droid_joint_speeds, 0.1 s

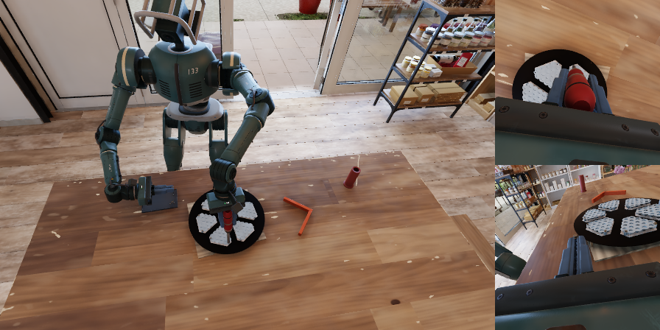R joints 39 21 -42 66 -59 79 -91, 473 -12 99, -24 96 -13, 97 24 0, 2. L joints 104 22 -118 52 -76 70 -137, 668 238 200, 25 7 -97, 28 -96 0, 30. Torso joints 361. Base. Camera 1100 283 983, -66 1 -75, -2 100 4

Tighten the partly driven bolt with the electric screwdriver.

[-0.01, 0.01, 0.00, 0.02, 0.00, 0.00, 0.00, 1.00, 0.04, 0.00, 0.01, 0.02, 0.00, 0.04, 0.01, 1.00, 0.001, 0.000, 0.000, 0.00]
